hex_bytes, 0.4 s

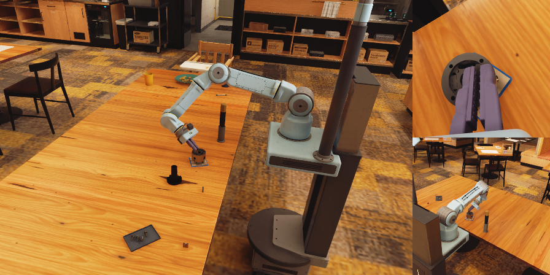R -21 791 1284, 68 57 -45, -56 0 -83, 4. Base. Camera 881, 2 49 87, 100 -4 0

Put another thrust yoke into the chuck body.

7AF7ED834800800800FFE800800800
